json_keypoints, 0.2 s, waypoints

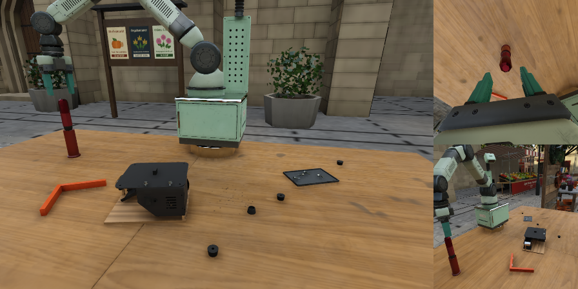R 202 -535 262, 0 0 -100, -92 39 0, 60. Camera 934 229 353, -92 -21 -32, -22 97 0
{"arm": {"points": [202.0, -534.8, 382.5, 238.8, -551.1, 262.5, 165.1, -519.4, 262.4]}}

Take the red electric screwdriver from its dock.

{"arm": {"points": [199.9, -539.2, 382.7, 237.0, -555.8, 262.9, 163.5, -523.6, 262.6]}}
